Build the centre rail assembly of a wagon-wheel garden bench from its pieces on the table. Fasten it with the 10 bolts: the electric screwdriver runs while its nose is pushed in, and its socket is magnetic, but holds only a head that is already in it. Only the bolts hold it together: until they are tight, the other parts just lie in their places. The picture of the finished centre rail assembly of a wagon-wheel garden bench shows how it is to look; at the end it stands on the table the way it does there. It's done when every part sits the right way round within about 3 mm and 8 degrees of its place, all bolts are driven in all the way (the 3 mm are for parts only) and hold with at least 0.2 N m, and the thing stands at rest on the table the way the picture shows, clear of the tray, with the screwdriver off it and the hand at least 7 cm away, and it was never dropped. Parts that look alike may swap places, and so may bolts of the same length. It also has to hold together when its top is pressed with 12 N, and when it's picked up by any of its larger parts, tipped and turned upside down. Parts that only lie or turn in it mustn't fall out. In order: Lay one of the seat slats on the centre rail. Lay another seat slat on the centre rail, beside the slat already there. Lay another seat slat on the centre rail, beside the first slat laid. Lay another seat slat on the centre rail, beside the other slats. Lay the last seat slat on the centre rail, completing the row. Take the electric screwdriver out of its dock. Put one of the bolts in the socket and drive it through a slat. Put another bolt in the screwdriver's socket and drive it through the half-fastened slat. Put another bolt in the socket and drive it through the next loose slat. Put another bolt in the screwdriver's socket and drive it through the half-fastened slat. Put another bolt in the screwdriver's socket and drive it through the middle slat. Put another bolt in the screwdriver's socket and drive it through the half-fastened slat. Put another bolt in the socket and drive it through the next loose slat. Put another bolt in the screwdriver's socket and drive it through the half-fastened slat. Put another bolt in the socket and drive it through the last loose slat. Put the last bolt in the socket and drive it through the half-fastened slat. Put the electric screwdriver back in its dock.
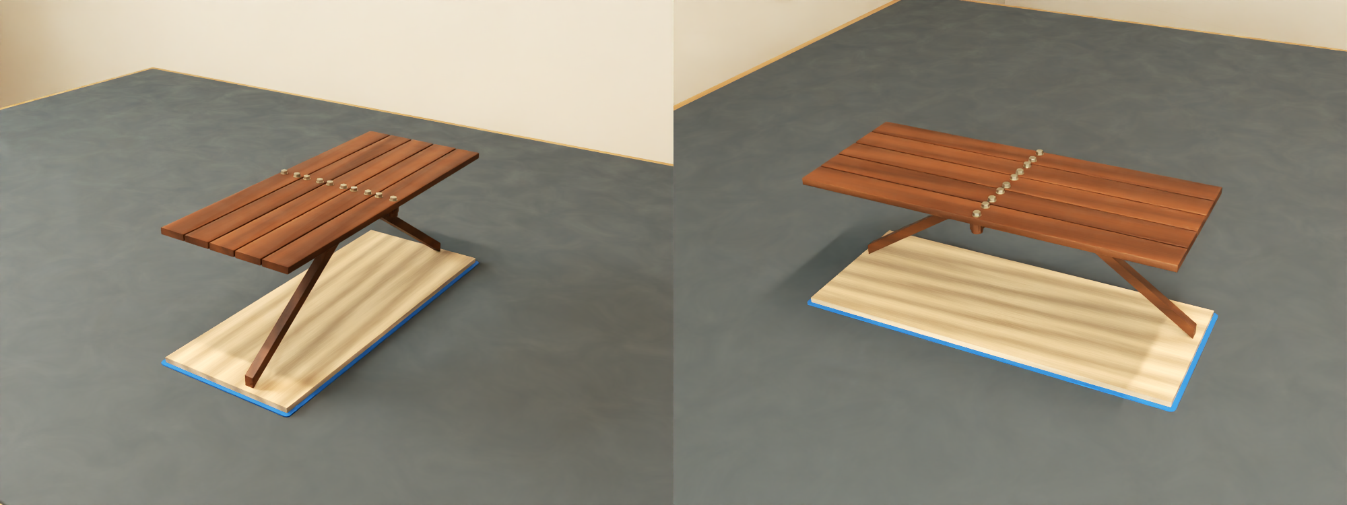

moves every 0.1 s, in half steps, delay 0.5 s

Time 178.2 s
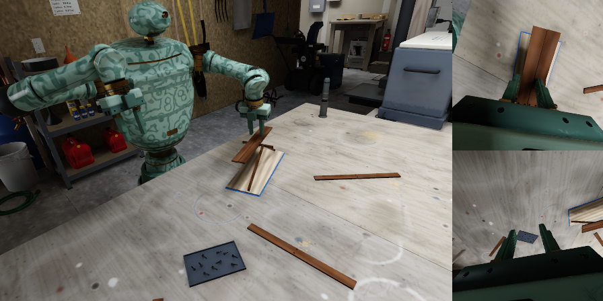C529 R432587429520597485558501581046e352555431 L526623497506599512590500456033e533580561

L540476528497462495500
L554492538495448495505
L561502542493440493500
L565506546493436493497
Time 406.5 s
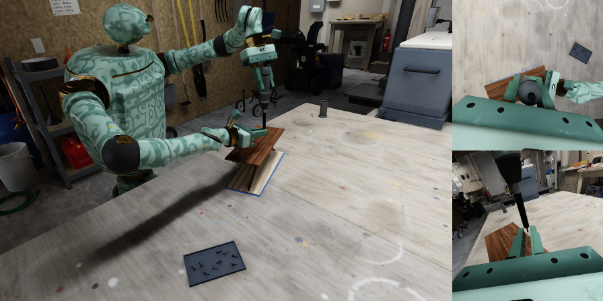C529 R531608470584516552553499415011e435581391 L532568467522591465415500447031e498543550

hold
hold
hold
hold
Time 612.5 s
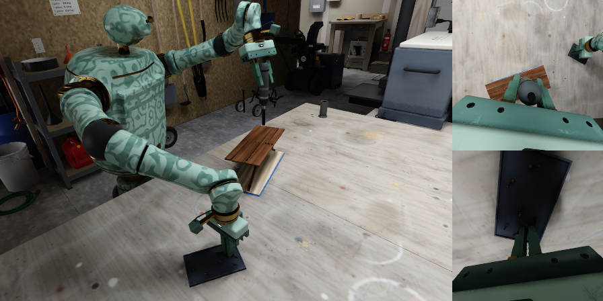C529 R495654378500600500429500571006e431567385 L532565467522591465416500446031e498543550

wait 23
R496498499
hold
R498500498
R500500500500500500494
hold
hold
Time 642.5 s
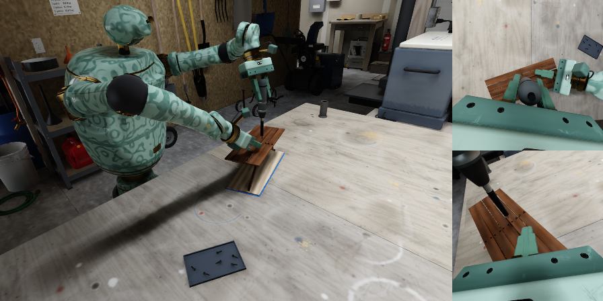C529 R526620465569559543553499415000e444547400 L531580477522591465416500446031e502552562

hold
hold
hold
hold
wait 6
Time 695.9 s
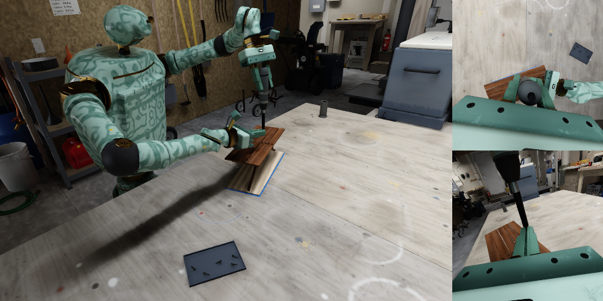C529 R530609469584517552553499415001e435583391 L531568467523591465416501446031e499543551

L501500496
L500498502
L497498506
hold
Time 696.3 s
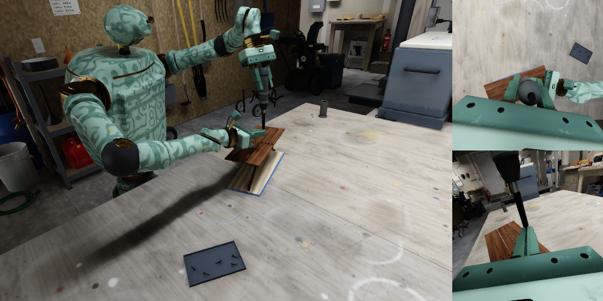C529 R530609470584517552553499415001e435583391 L531568467523591465416500446031e499543551

hold
hold
Le503510496
hold
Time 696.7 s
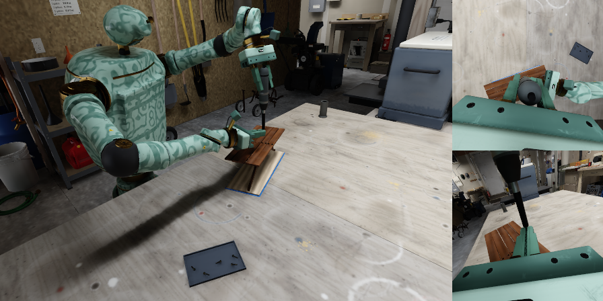C529 R530609469584517552553499415001e435583391 L531568467522591466416501446031e498543550

hold
hold
hold
hold
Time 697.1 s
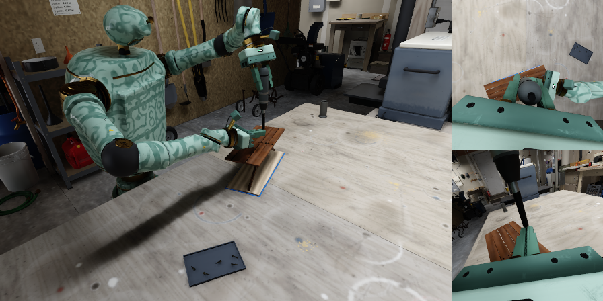C529 R530609469584517552553499415001e435583391 L531568467523591465416501446031e499543551

hold
hold
hold
hold
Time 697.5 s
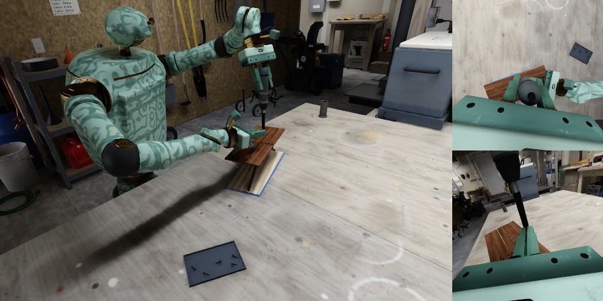C529 R530608469584516552553499415001e435583390 L531568467523591465416501446031e499544550

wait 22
L498502502
L498504502
L498504500
L498504500
L498504500
L498506502
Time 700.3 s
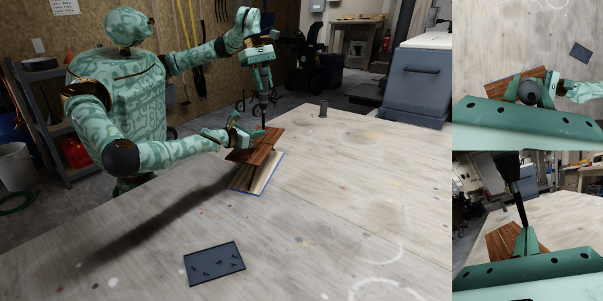C529 R530609469584517552553499415001e435583390 L531568467523591465416501446031e499544550

hold
hold
L498506500
hold
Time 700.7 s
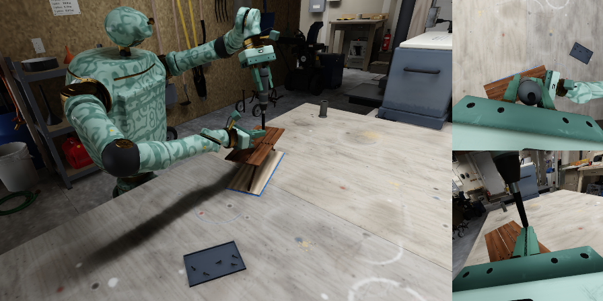C529 R530609469584517552553499415001e435583390 L531569467523591465416501446031e499544550

hold
hold
hold
hold
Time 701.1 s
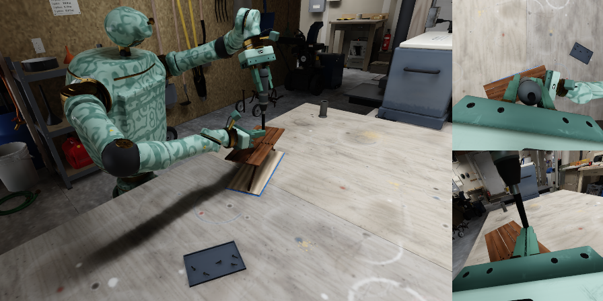C529 R530609469584517552553499415001e435583390 L531569467523591465416500446031e499545551

hold
hold
hold
hold
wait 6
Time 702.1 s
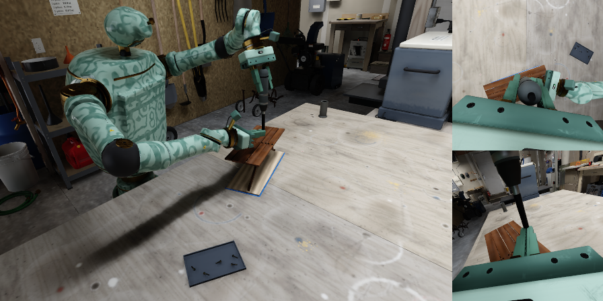C529 R530609469584517552553499415001e435582390 L531570467523591465416501446031e499545551

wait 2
L498500500
R498496502500500498514 L498498500
R498496502500500498511 L498496500
hold
R498502500
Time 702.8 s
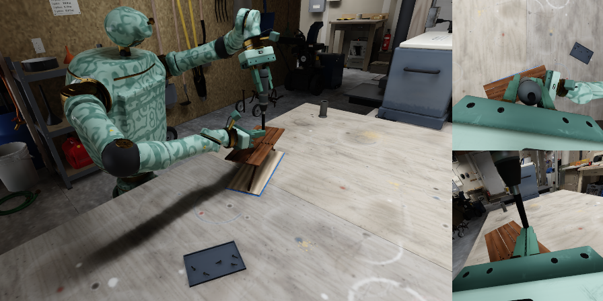C529 R530609469584517552553499415001e435583390 L531570467523591465416501446031e499545551

L498492502
L498484502
L498474502
L498470500
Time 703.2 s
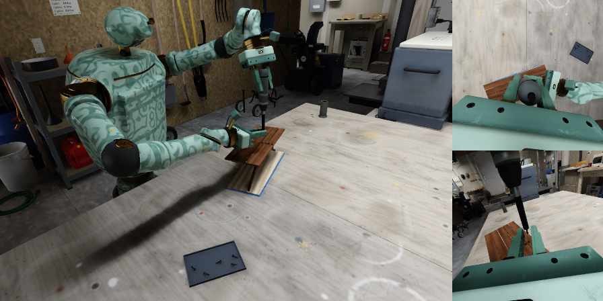C529 R530608469584516552553499415015e435583390 L531570467522591466416501446031e499545550

L498472500
hold
hold
hold
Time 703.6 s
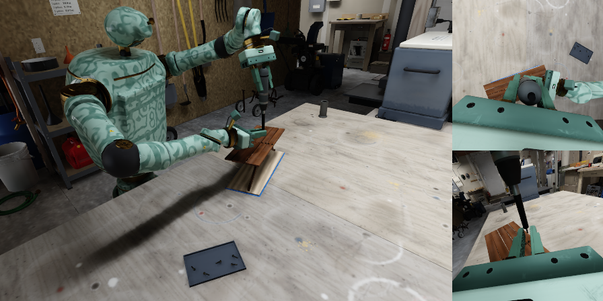C529 R530608469584516552553499415012e435583390 L531568467522591466416500446031e499544550

hold
hold
hold
hold
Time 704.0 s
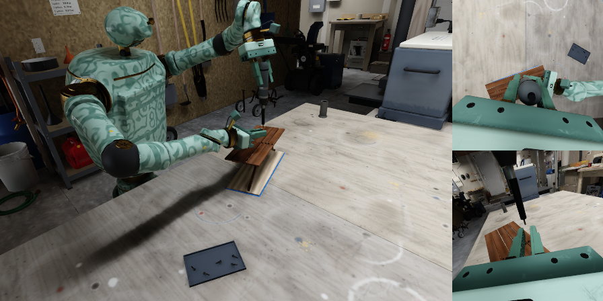C529 R530608469584516552553499415012e435583390 L531564467522591466416500446031e498541549

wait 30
R496498499500500502503 L498498502
R485500493497500508500 L496502509
R474502489489500516492 L494510519
R457508488480500531500 L492522531
R450514493474500540495 L489530539
R465520504474500540500 L489534537
R487526516477500534500 L492536531
R501530516483500525500 L496538522
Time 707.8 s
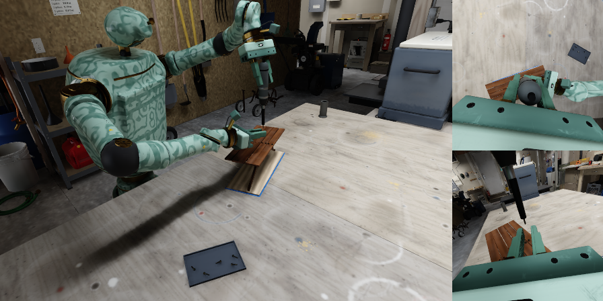C529 R529609469583519552553500415015e435581389 L531565467523591466416501446031e498542550

R503530515489500516500 L497534516
R504530509 L497526508
R505526507 L495518503
R504514503
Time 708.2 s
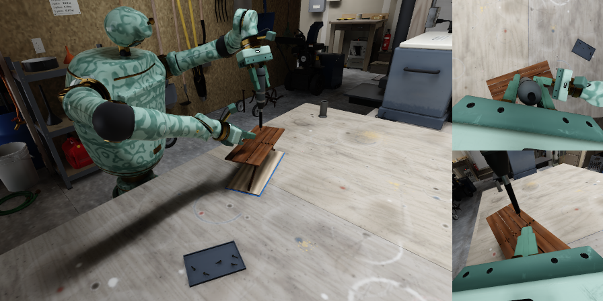C529 R521612468575546547553500415000e438555391 L529571474523591465416501446031e501546559

hold
hold
hold
hold
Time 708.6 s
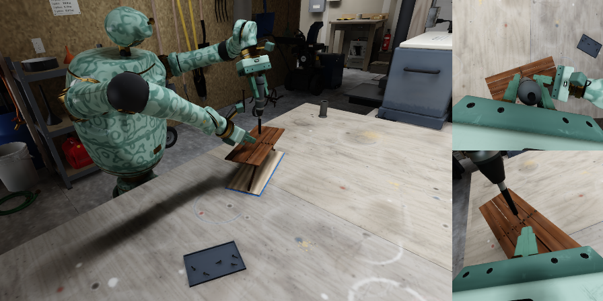C529 R522618471569559543553499415000e445546400 L529579478522591465416500446031e502551563

hold
hold
hold
hold
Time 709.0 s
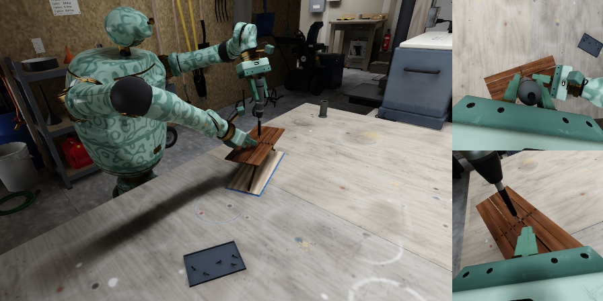C529 R522620471569559543553499415000e446548401 L529580478522591466416500446031e502552564

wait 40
L498500500
L496508499
L496514499
L496514499
L496512499
L498508500
L498504500
L500502500
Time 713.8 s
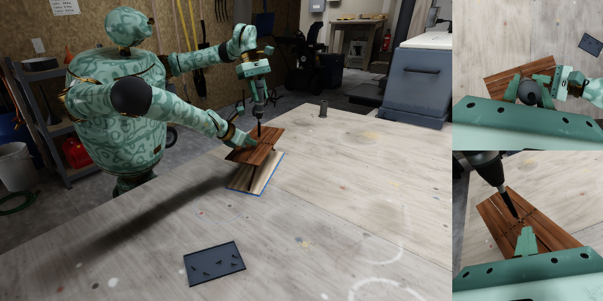C529 R522620471569559543553499415000e446548401 L529581478523591466416501446031e502552564

hold
L497500504
hold
L496500499
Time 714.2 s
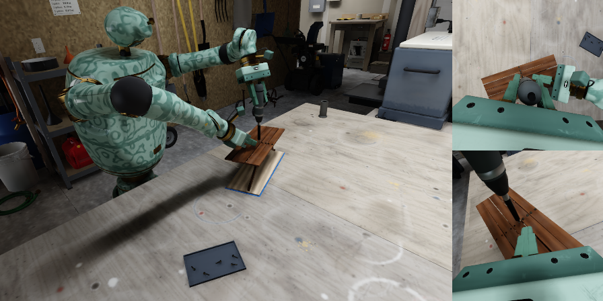C529 R522620471569559543553499415000e446548401 L529584477522591466416500446031e502554564

hold
L500500500
L501500504
L497500504
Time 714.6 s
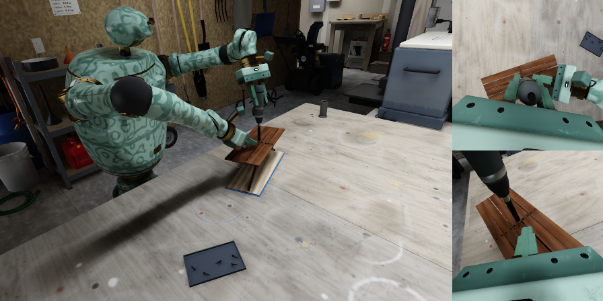C529 R522620471569559543553499415000e446548401 L529585477522591465416500446031e502554564

L494498501
L496498497
L501500496
L500500500
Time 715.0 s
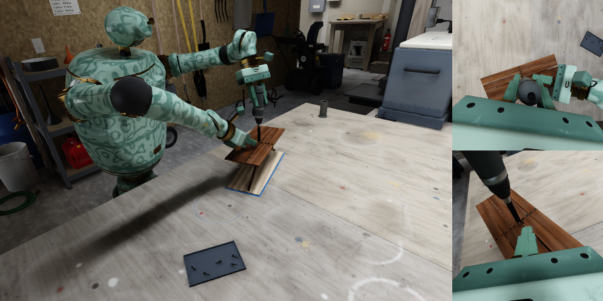C529 R522620471569559543553499415000e446548401 L529586477522591466416500446031e502555564

L497502504
hold
hold
hold
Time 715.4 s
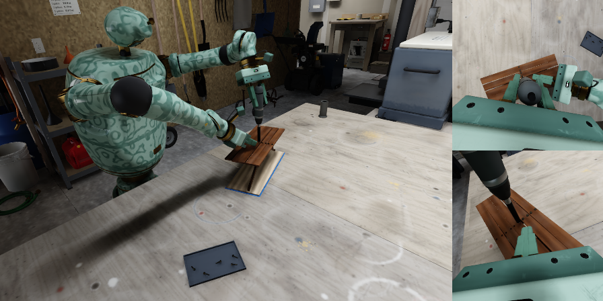C529 R522620471569559543553499415000e446548401 L529586477523591466416501446031e502555564

hold
Le498490502
hold
hold
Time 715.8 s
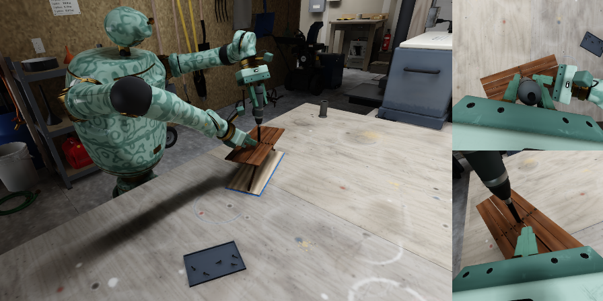C529 R522620471569559543553499415000e446548401 L528586477523591465416500446031e502555565

hold
hold
hold
hold
hold
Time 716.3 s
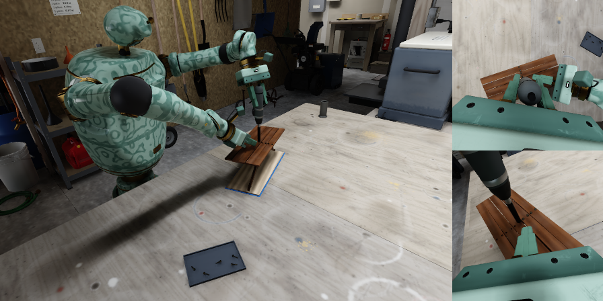C529 R522620471569559543553499415000e446548401 L528586477523591465416500446031e502554565

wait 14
L500500500
hold
L500498500
L502498498
L502498500500500500500
L499498504
L497498506
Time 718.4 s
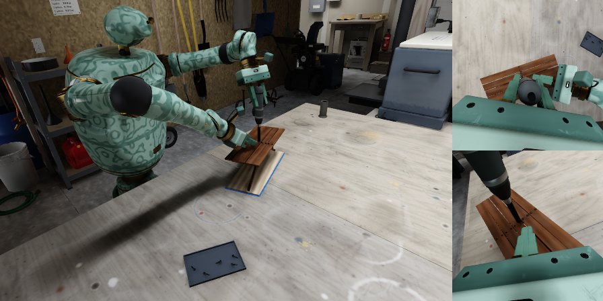C529 R522620471569559543553499415000e446548401 L529586477522591465416500446031e502554565

L495498503
L494498501
L494498497
L497498495
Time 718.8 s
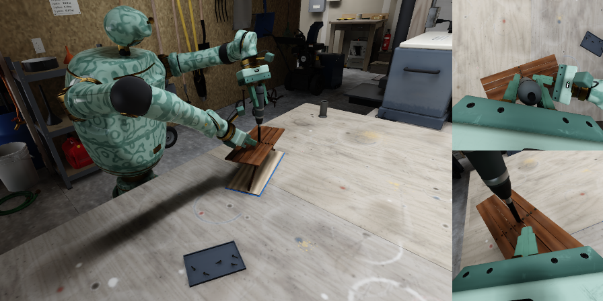C529 R522620471569559543553499415000e446548401 L529586477522591465416500446031e502554564

L501500496
L502498500
L502498502
L500498502
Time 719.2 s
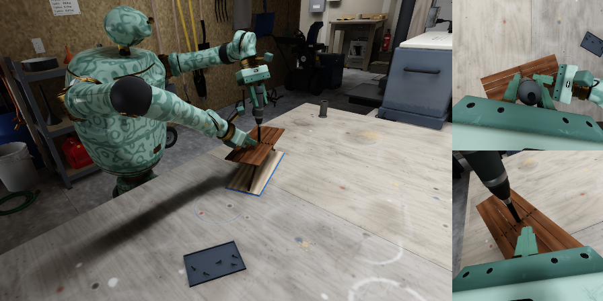C529 R522620471569559543553499415000e446548401 L529586478523591465416501446031e502554565

L496500501
hold
hold
hold
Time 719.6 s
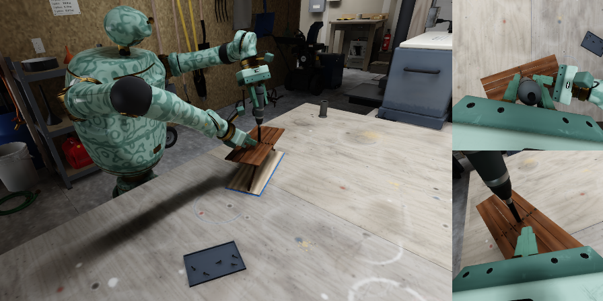C529 R522620471569559543553499415000e446548401 L529586477522591466416500446031e502554564

hold
hold
hold
hold
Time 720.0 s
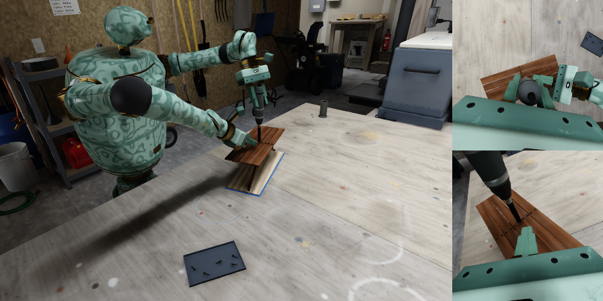C529 R522620471569559543553499415000e446548401 L529586477523591465416501446031e502554565

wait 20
L498502502
L498504502
L498506502
hold
L498506500
hold
L500506500
hold
L498506500
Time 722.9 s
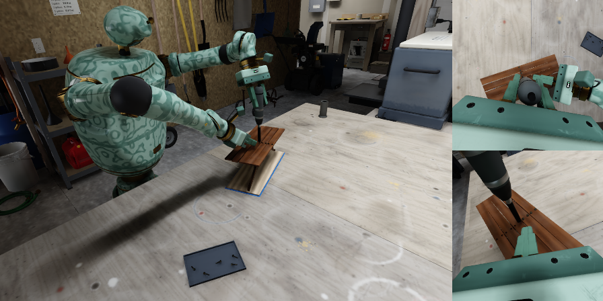C529 R522620471569559543553499415000e446548401 L529587477523591465416501446031e502554565

L498506500
hold
L498506500
hold
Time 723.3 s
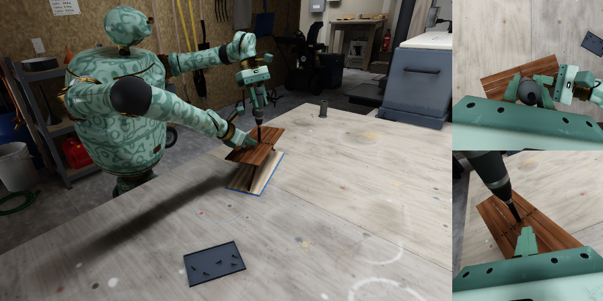C529 R522620471569559543553499415000e446548401 L529587477523591465416501446031e502554565

L498506502
L500506502
L500508500
hold
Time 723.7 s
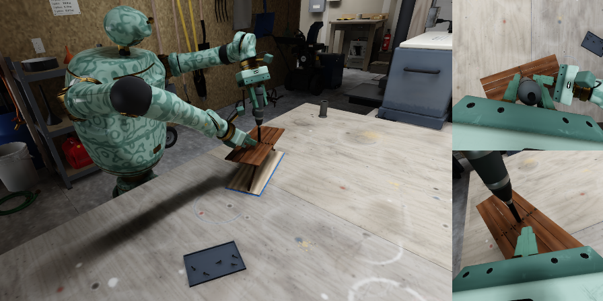C529 R522620471569559543553499415000e446548401 L529587477523591465416501446031e502555565

hold
hold
hold
hold
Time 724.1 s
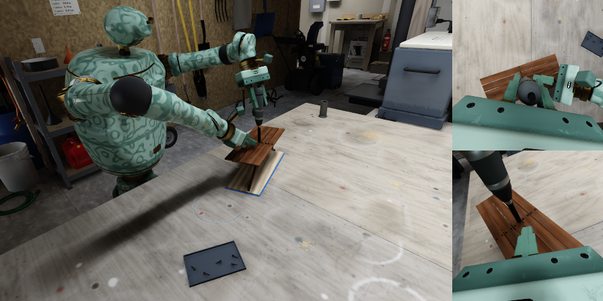C529 R522620471569559543553499415000e446548401 L529587477523591465416501446031e502555565

hold
L498506500
L498508500
hold
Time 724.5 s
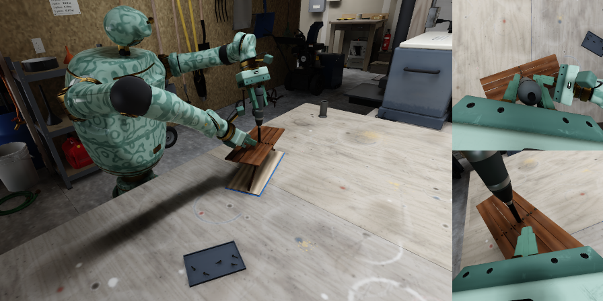C529 R522620471569559543553499415000e446548401 L529587477523591465416501446031e502555565

hold
hold
hold
hold
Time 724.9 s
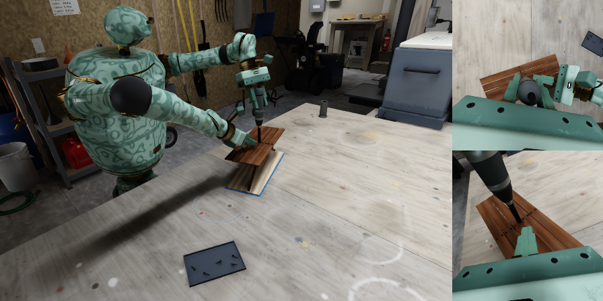C529 R522620471569559543553499415000e446548401 L529588477523591465416501446031e502555565

hold
L500508502
hold
L500506500
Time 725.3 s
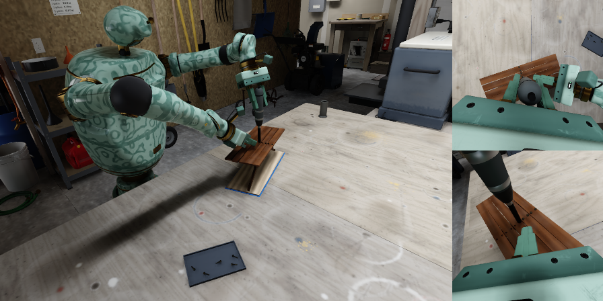C529 R522620471569559543553499415000e446548401 L529588477523591465416501446031e502555565

hold
L498506500
hold
hold
